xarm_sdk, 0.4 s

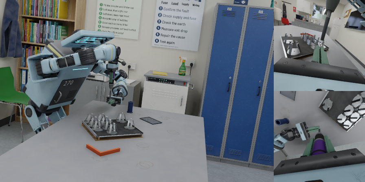R 379 93 289, 0 1 -100, 25 -97 0, 33. L 376 103 123, 25 -97 1, -97 -25 0, 3. Base. Camera 1483 -1687 649, -44 88 -20, 88 47 11
right.set_servo_cartesian([378.9, 93.3, 288.6, -179.7, -0.2, 14.4])
right.set_gripper_position(255)
left.set_servo_cartesian([375.6, 103.3, 122.8, 15.8, -89.5, 88.6])
left.set_gripper_position(20)
base.move(0.0, 0.0, 0.0)

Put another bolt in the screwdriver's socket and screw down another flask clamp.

right.set_servo_cartesian([377.2, 96.1, 276.0, -179.7, -0.3, 14.4])
right.set_gripper_position(0)
left.set_servo_cartesian([375.5, 103.3, 122.9, 8.3, -89.6, 96.1])
left.set_gripper_position(41)
